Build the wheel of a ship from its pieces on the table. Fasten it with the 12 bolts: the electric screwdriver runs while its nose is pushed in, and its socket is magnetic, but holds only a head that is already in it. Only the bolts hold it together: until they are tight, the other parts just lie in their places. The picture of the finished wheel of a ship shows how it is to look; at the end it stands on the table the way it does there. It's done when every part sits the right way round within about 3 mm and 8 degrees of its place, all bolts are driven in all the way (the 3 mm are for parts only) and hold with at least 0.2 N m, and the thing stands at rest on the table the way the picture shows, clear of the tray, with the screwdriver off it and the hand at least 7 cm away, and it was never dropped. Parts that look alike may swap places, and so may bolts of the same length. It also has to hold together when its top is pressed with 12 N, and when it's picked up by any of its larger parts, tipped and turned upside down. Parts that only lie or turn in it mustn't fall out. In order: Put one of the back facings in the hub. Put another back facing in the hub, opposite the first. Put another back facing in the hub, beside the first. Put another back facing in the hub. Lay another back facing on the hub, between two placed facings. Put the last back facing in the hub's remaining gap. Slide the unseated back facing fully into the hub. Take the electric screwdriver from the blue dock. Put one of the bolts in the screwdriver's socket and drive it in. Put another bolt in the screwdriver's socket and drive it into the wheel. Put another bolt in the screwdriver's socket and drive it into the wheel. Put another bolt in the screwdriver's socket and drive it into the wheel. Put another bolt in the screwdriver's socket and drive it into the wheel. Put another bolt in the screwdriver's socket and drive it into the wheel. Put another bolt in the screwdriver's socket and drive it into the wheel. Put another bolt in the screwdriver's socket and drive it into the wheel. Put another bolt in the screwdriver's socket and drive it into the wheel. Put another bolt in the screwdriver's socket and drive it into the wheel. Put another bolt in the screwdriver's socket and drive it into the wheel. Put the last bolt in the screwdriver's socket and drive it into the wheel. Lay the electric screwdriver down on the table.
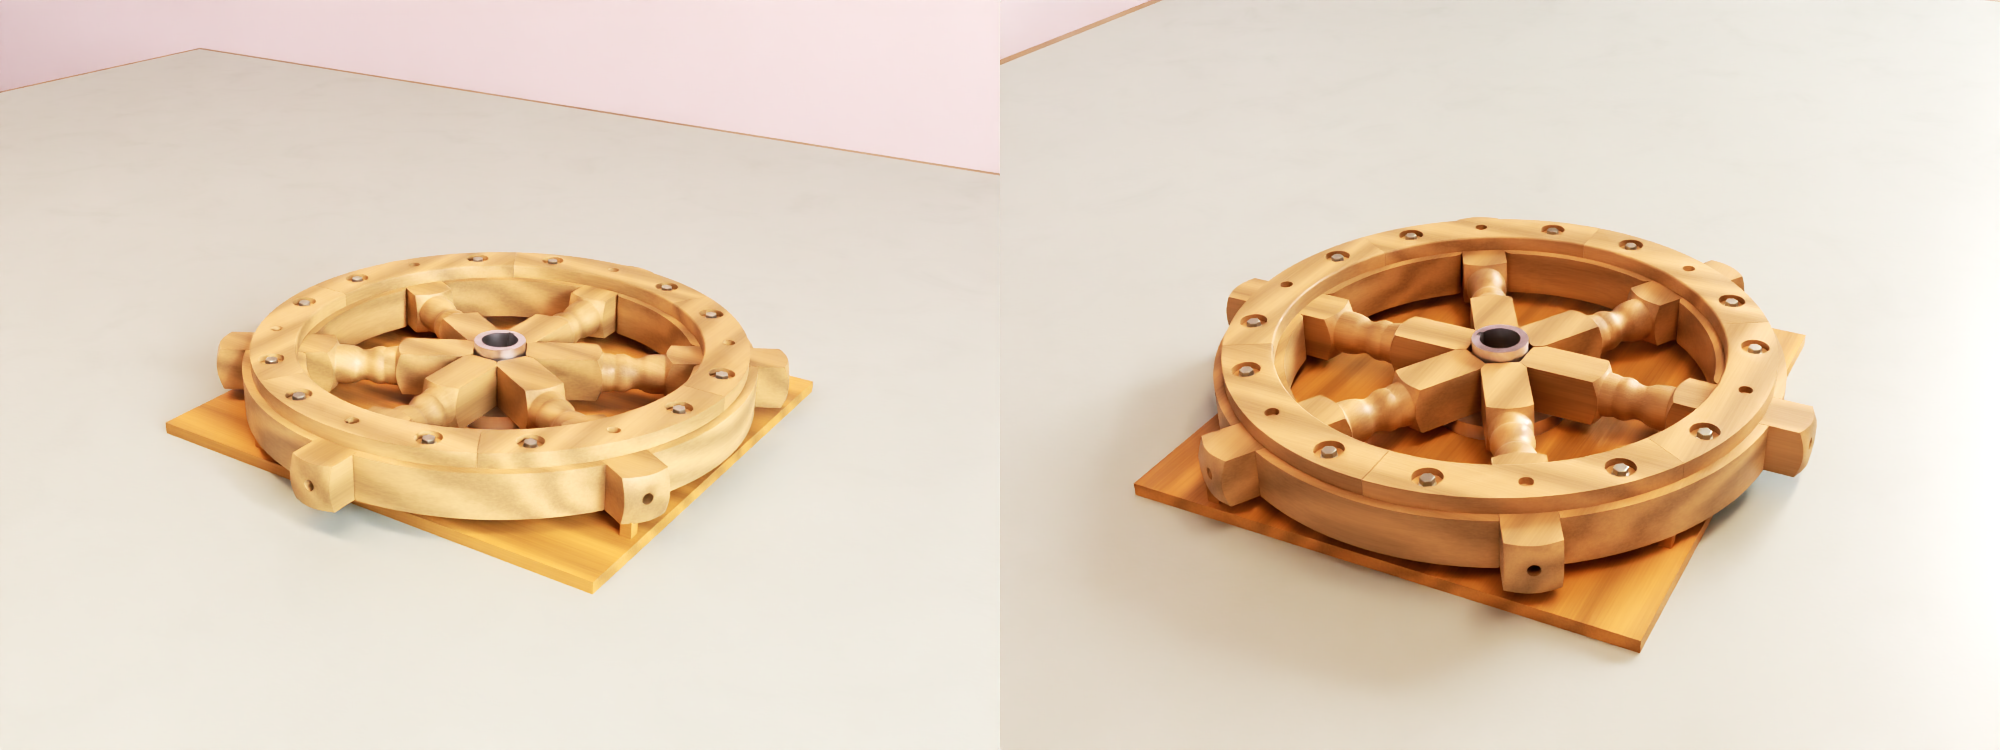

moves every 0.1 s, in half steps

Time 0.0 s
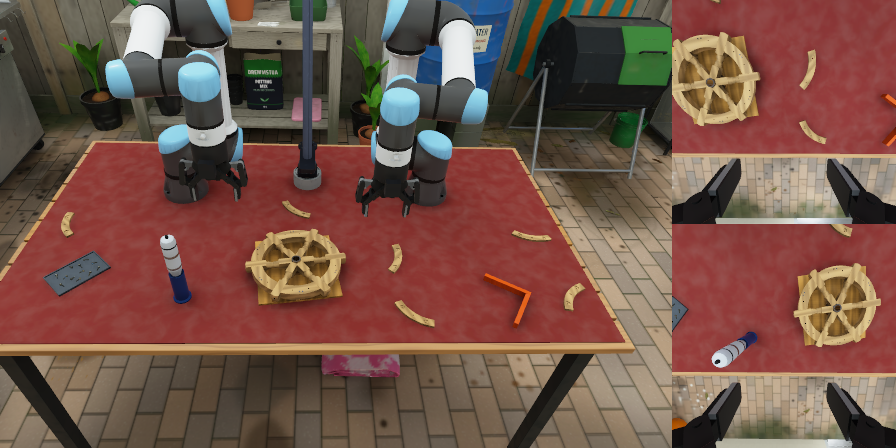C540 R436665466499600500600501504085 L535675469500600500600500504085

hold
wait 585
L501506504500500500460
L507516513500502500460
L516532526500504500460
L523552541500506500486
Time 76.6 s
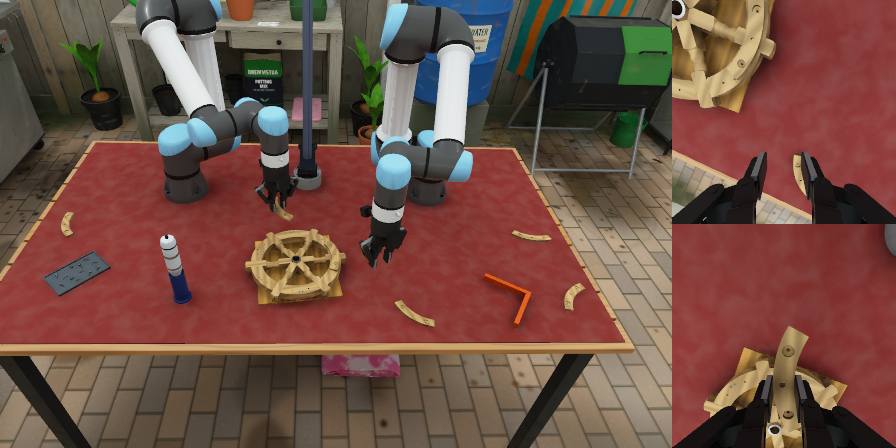C540 R462717522500600500587500550023 L538716468499600499584501554037

R472506408498524501500 L574520433500474500500
R469512407499526503500 L572526434500474500500
R468516403499526503500 L564536441499476498500
R469522407498524501500 L551544452499476498500
R472526415498522501500 L536548464499478498500
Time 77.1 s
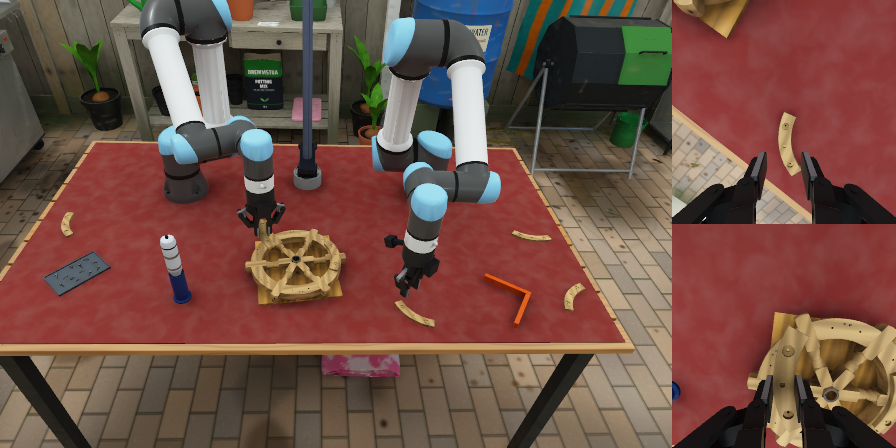C540 R454720497499600500596501528023 L556724452499600500569500572037

R478532432498520501500 L521544476499484498500
R486540450498516501500 L511538488499488498500
R494538470498510501500 L503524497
R497532486 L500510500498498501500
R499524496
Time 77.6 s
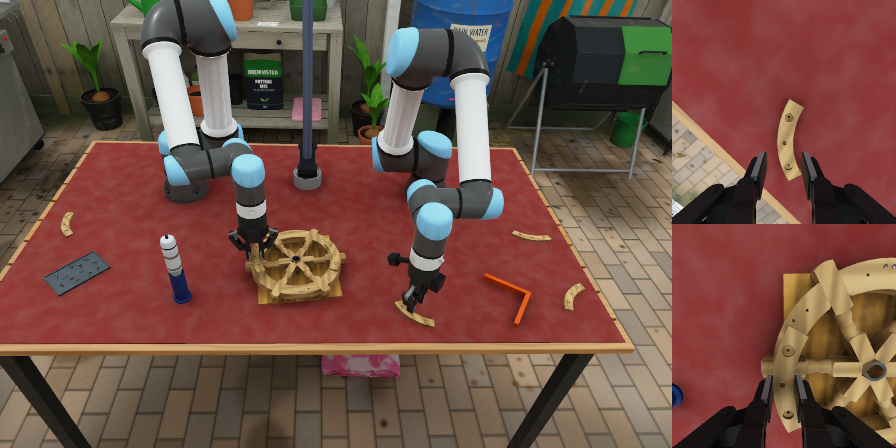C540 R451729485498600500599502516023 L559732448500600500562500578037

hold
hold
hold
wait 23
L500502500
R501504502499500498500 L503514501
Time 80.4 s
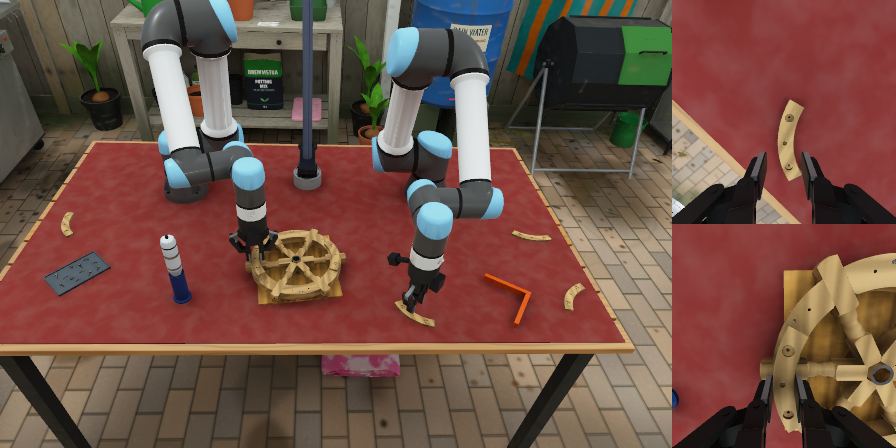C540 R451731485499600499599502517023 L559732448500600500562501578037

R503508501 L503528501
R503510501499500498500 L503538503
R501510502 L503540501
R499510503 L503534501
R500508500 L500524500500500500492
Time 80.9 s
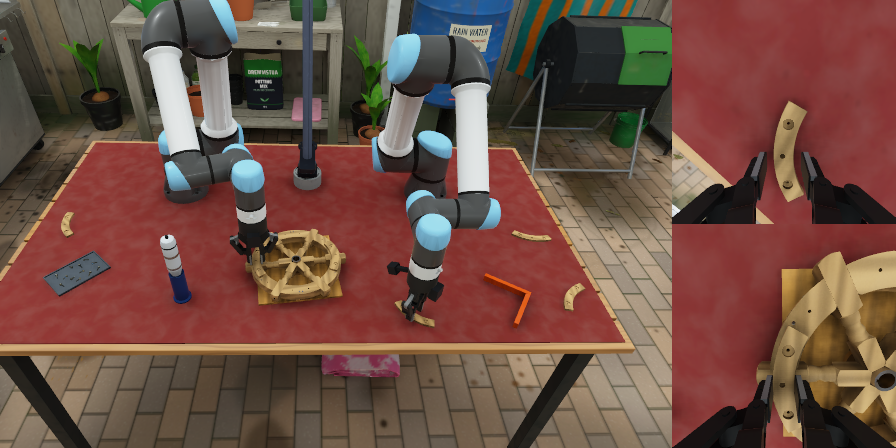C540 R451733485500600499599500517023 L560742449499600500562500578037

R500506500 L500512500
R500504500
R500504500
hold
hold
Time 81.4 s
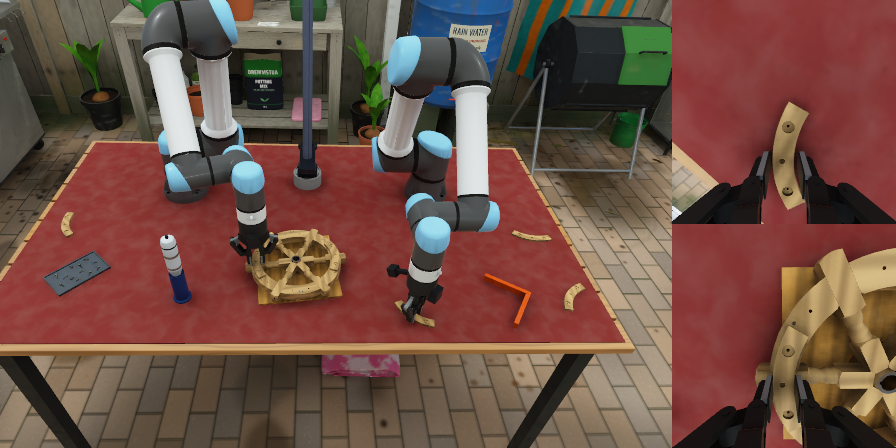C540 R451734485500600499599500517023 L560743449499600500562500578029

L500500500500500500480
hold
hold
hold
hold
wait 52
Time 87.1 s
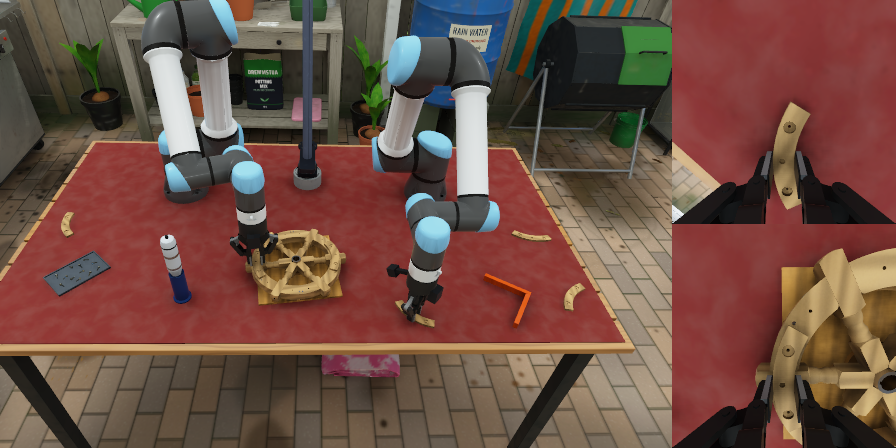C540 R451734485500600499599500516023 L560743449500600500562501578022

R500502500500500500514
R500502500500500500511
hold
hold
L500500500
R500488500 L500488500
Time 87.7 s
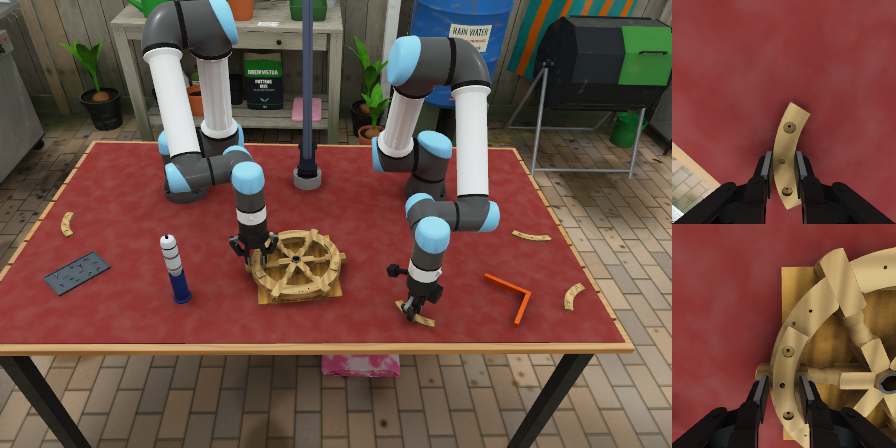C540 R451734485500600499599500516034 L560743449500600500562500578022

R500472500 L498472501500498500500
R491452503 L494448500500490500500
R476436509500498500504 L488432502500480500500
R450436516 L472422510500468500500
R428446524502496499500 L454422521500456500500
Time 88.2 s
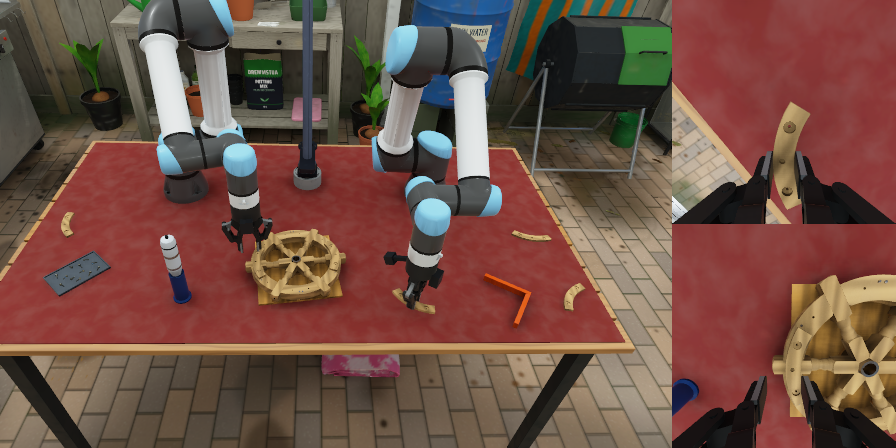C540 R445721487500600498598500517038 L556729450499600499550501587022

R414460526503496501500 L435434525500450500500
R408472527501496502500 L418452527502448499500
R401482527501496502500 L408472528502448499500
R399488525 L406484527500448500500
R399492525501496502500 L404494528501448502500
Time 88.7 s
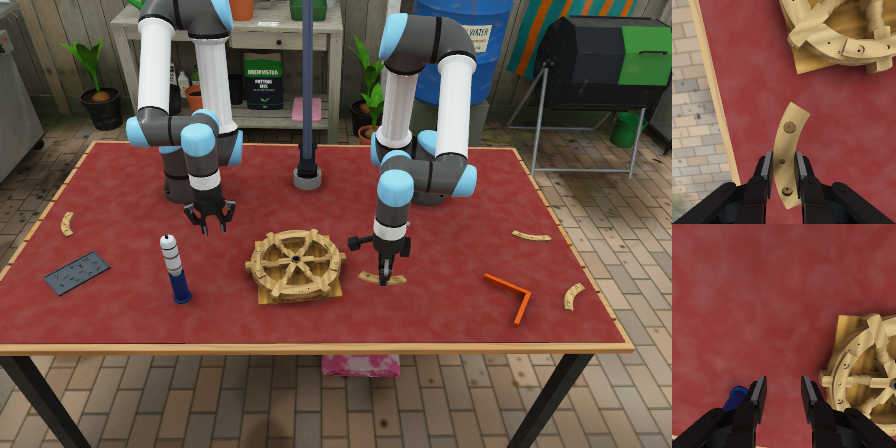C540 R420714494501600499598500521038 L534717457501600499503501600022

R399496527 L402504529501448502500
R399500527501496504500 L404512528500448500500
R399504527503496503500 L404516528498448501500
R400504529503496501500 L409522526499448503500
R403504530501496502500 L418528525499450503500
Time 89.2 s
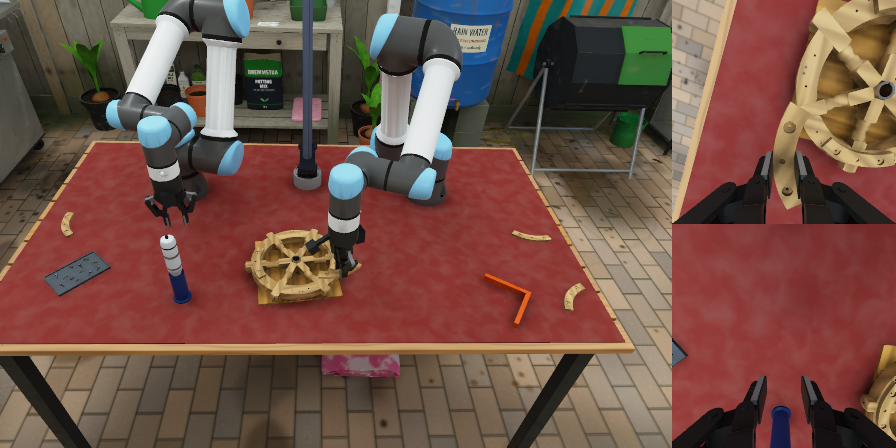C540 R392714502501600500597499525038 L508720465501600500455501589022

R404504528 L437536520501458502500
R401506527501498504500 L456542514500468500500
R399506527501496504500 L477540506500482500500
R401506527501496502500 L492530501498494501500
R402506529501496502500 L500518500499498503500
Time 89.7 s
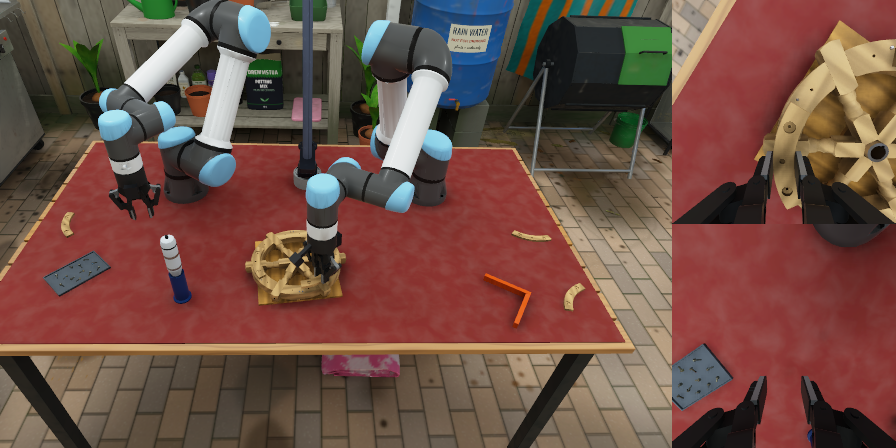C540 R365715509501600500596500528038 L497730468501600500434501575022

R402504529501496502500
R400504529503496501500 L500500500
R400504529503496503500
R401504531501496504500
R401506531
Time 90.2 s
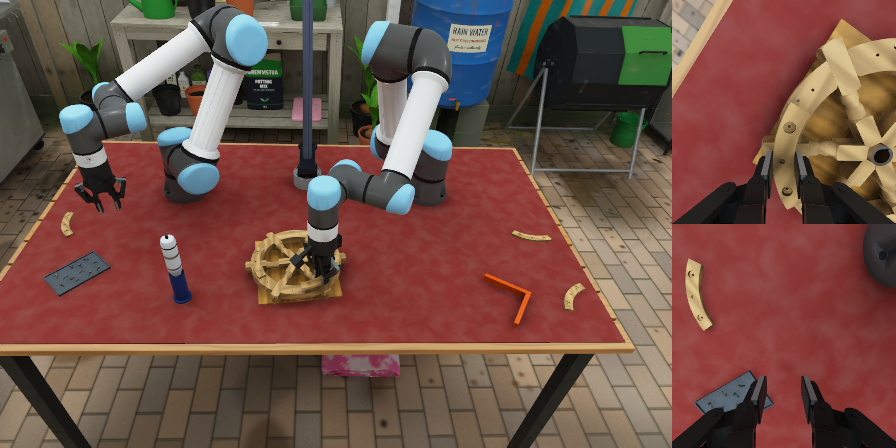C540 R339716518501600501595499531038 L497731468500600499434500575022

R400508529501498502500
R399510527501496502500
R399514527501496502500
R402520529501496502500
R406528527501496504500
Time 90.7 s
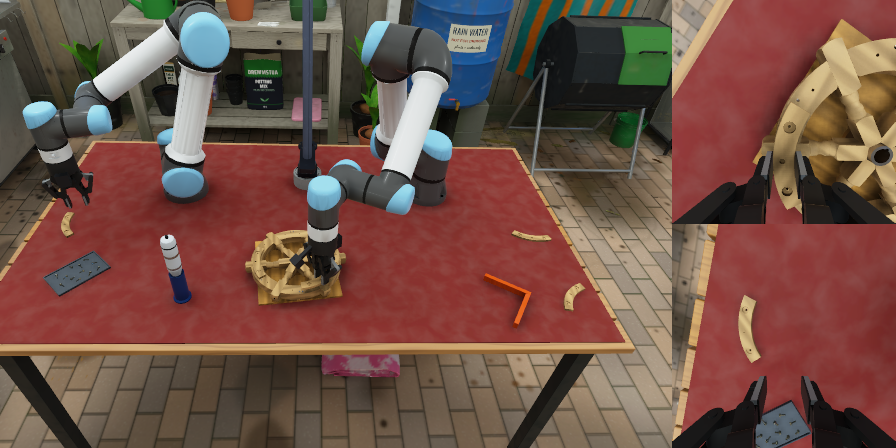C540 R312719525501600501594499534038 L498731468500600499434500575022

R409534526501496504500
R426540520501496502500
R447546512
R469544507
R486534503499498503500
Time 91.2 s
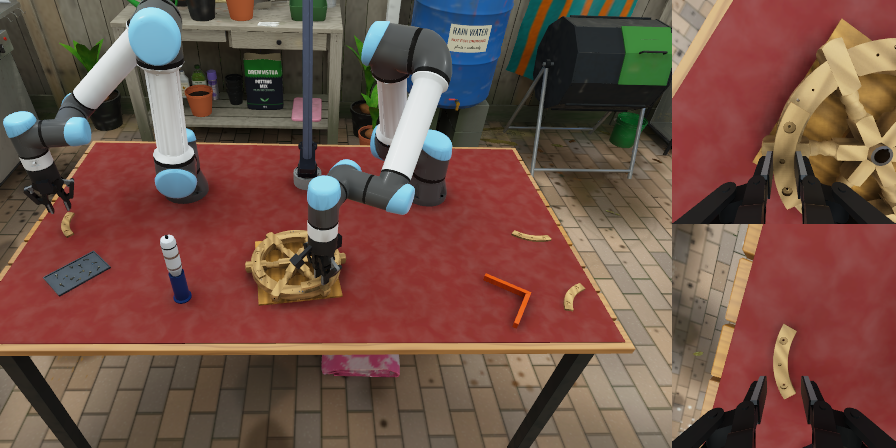C540 R295730530501600501593499537038 L498731468500600499434500575022

R494518500
R498508501501500502500
R500502500
hold
hold
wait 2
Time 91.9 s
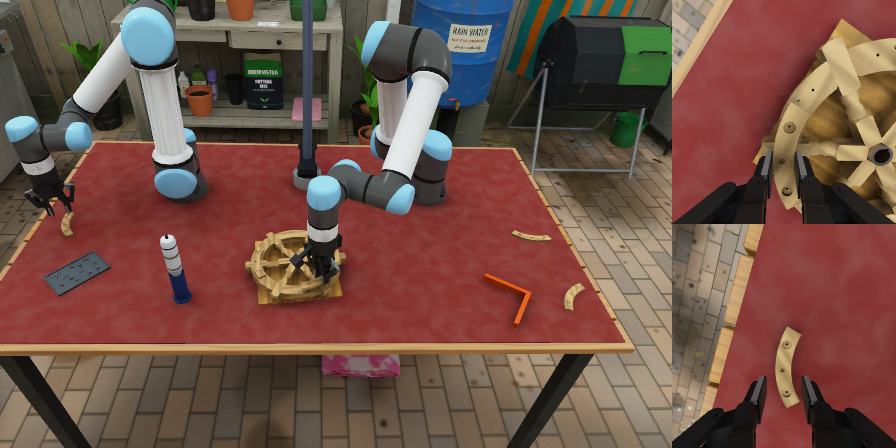C540 R294733530500600501593500537038 L498731468500600499434500575022

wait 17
R501508497 L502502499
R502522495498500501500 L503508501499500498500
R502536495 L501510502
R501542497 L501508502
R501536497 L499506503
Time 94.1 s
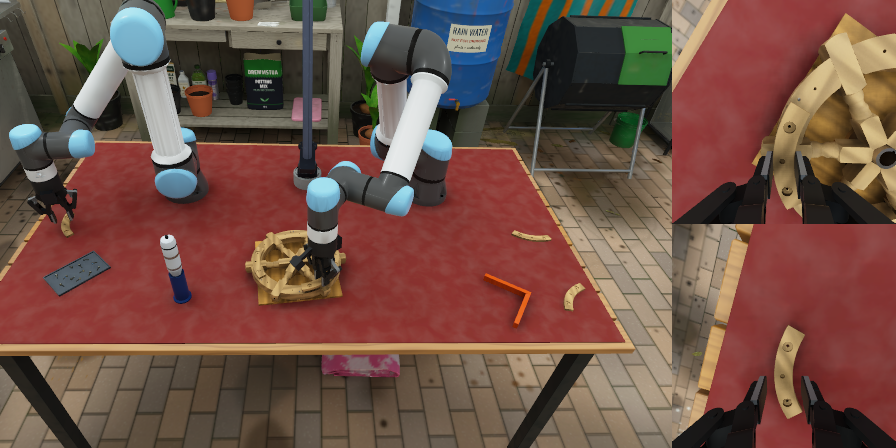C540 R295739529500600500593500537038 L498732468501600499434501575022

R502526499497500499492 L499506503
R500514500 L497506503
R498504501500500500500 L497504503
R500500500 L499504503
R500500500500500500479 L501506502
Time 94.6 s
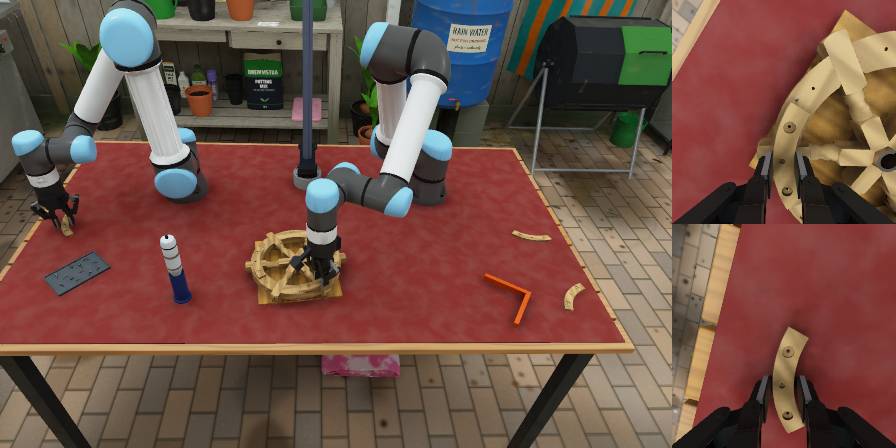C540 R295743529501600500593499537030 L497734469501600499434501575022

L500506500
L500506500
L500506500
L500506500
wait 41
L500506500500500500515
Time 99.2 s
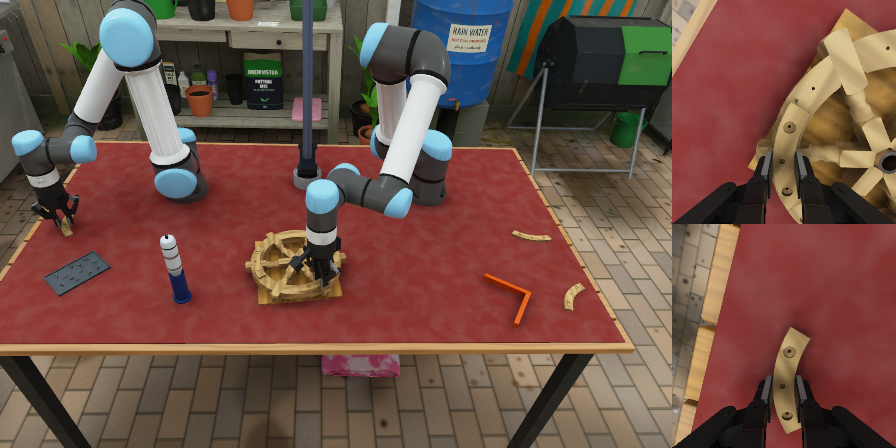C540 R295743529501600500593499537022 L497734469501600499434501575022

L500506500500500500511
hold
hold
R500494500 L500496500
R501478502 L500482500
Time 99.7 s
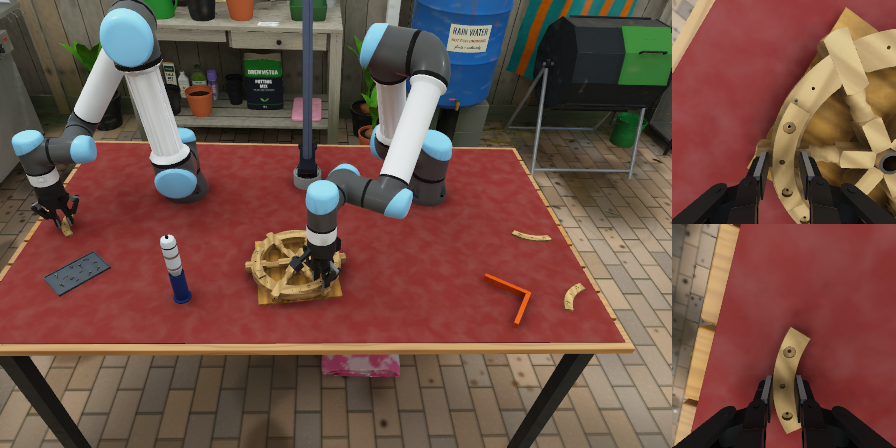C540 R295743529501600500593499537022 L497734469501600499434501575033

R504458499500502500500 L504462501
R513436493500506500500 L520440501
R525424487502512499500 L542432500500498500504
R544422480502516499500 L568438501
R564428471501518497500 L588452503502496499500
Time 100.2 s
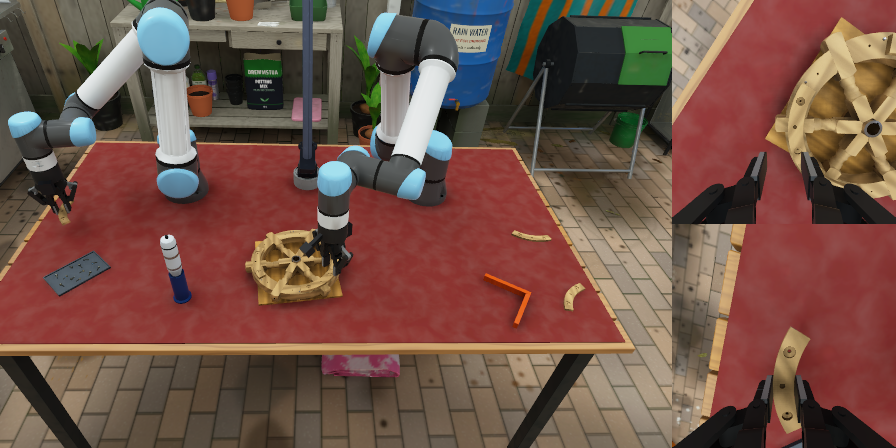C540 R301726526500600500596501530022 L506720469500600499433501575038

R576442464501520497500 L596466502
R583458460501520497500 L600478500502498499500
R592468459499520498500 L604484501500498500500
R594476460499520498500 L604490501500496500500
R593482458499520498500 L604496499
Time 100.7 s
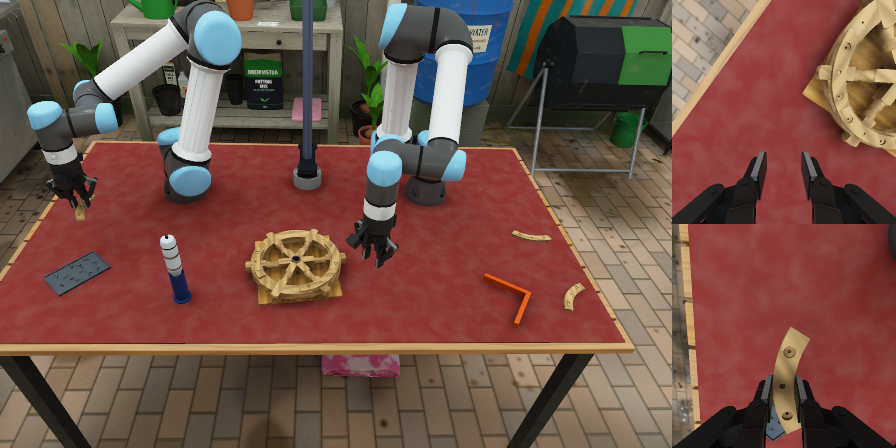C540 R324714516499600500599501511022 L534714470499600499431500573037

R593486458501520497500 L604500499501498497500
R594490460501520497500 L604502501501498497500
R597492461499520498500 L607504502501496497500
R598494465499520498500 L607504502
R600496471499520498500 L604502501499498498500
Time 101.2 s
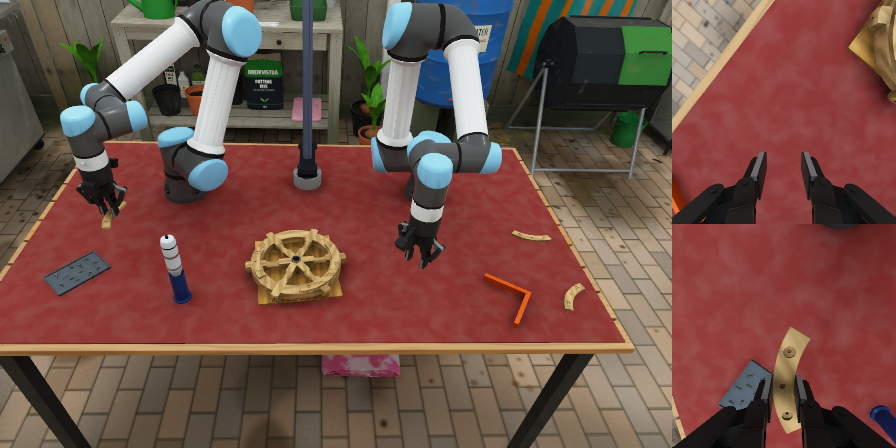C540 R350711505499600501600501492022 L562714470500600499430500571037

R603500474499520498500 L604502499499496498500
R606502477499520498500 L606504498
R608502481499520498500 L605506497
R608502487499520496500 L605506497502498499500
R604504495499520496500 L602504500502496499500
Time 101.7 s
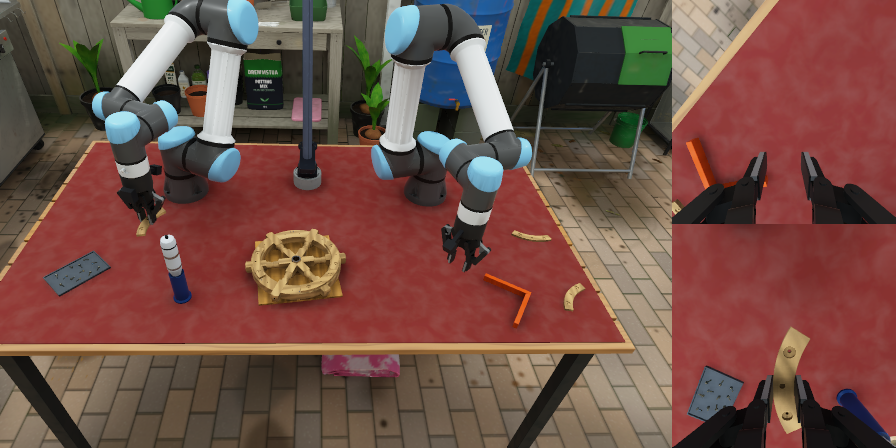C540 R375711500498600500597502475022 L588715470500600499428500570037

R606504498499520498500 L603502502499496498500
R607506502499520498500 L601504502
R606508505499520498500 L602506500499498498500
R603510510499520498500 L601506496499496498500
R601512515499520498500 L601504496
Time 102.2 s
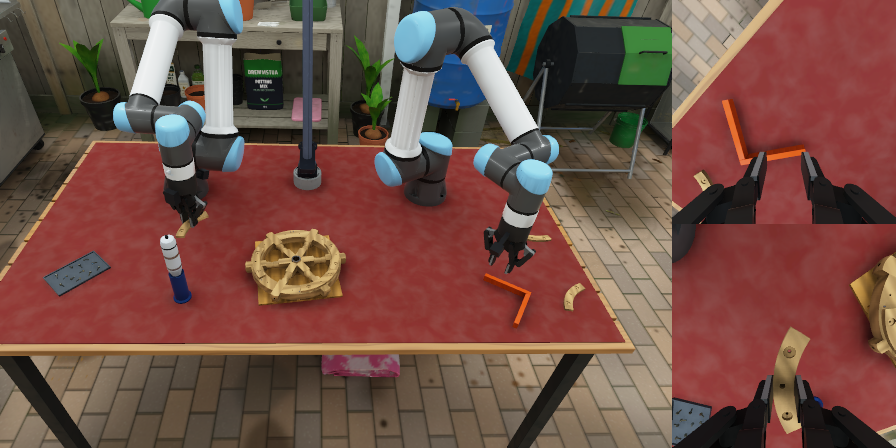C540 R406713501498600500589502455022 L619717470500600499426501567037

R602512517499520496500 L602504500502498499500
R603514521501520496500 L603506502502496499500
R604516523501520497500 L604508501
R604518523499520498500 L606512498499498498500
R604520523499520496500 L604518499499498498500
